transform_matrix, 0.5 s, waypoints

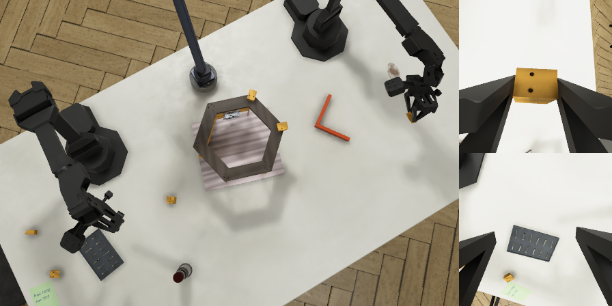R 309 -469 268, 2 -2 -100, 87 50 1, 66. L 501 481 206, 47 -23 -85, 76 -38 53, 31. Camera 515 -192 1414, -16 10 -98, 50 87 0
right matrix: -0.501 0.865 0.023 0.309 0.865 0.502 -0.020 -0.469 -0.029 0.009 -1.000 0.268; gripper: 0.066
left matrix: 0.446 0.759 0.474 0.501 0.895 -0.380 -0.234 0.481 0.003 0.528 -0.849 0.206; gripper: 0.031

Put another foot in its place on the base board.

right matrix: -0.503 0.864 0.023 0.309 0.864 0.503 -0.022 -0.469 -0.030 0.009 -0.999 0.268
left matrix: 0.780 0.414 0.469 0.507 0.581 -0.756 -0.300 0.352 0.231 0.506 -0.831 0.237; gripper: 0.027
